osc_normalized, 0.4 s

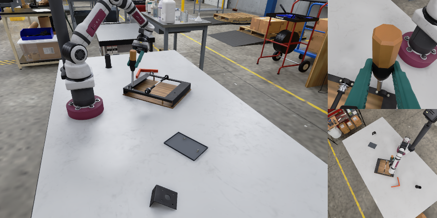R 260 64 191, -52 -64 -57, -81 58 9, 30. Camera 53 -998 575, 29 81 -52, 94 -33 1

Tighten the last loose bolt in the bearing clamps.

[0.007, -0.006, -0.045, 0.000, 0.000, 0.000, 0.96]
